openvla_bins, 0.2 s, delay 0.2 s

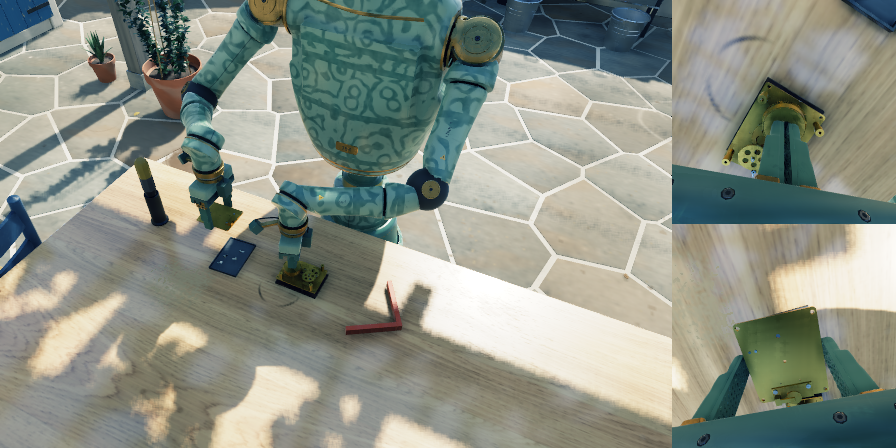R -288 -26 1178, -2 71 71, 40 -64 65, 73. L -107 93 1185, -7 69 72, 10 -71 69, 3. Base. Camera 983, 3 -69 -72

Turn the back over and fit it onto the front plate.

131 139 114 102 150 105 145 127 127 127 128 128 128 1 128 128 128
